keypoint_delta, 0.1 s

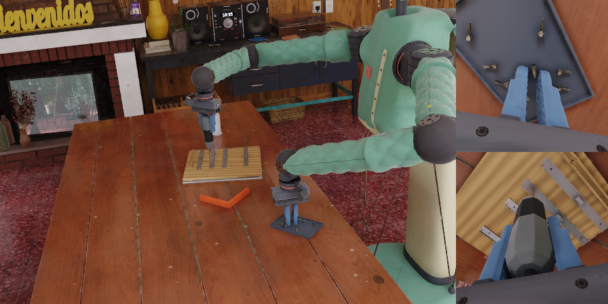R -136 715 1929, 0 100 0, -83 0 56, 34. L 136 884 1466, 0 100 0, -99 0 -17, 11. Camera 1659, -3 39 92, 100 8 0

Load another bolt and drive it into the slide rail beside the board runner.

R500504500472501520528500482 L500501499
